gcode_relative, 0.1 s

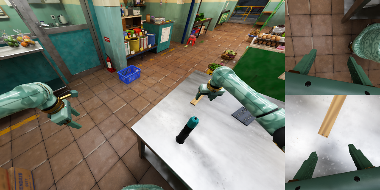R 580 -401 118, 22 -14 -97, -19 -98 9, 72. L 423 327 134, 10 -18 -98, -87 -50 0, 72. Base. Head -1 45. Camera 168 -1 566, 71 -1 -71, -1 -100 0

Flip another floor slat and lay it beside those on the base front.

T1 G91 G1 X15.3 Y-7.7 Z-1.9 A-0.2 B-1.8 C-6.8 S72.3
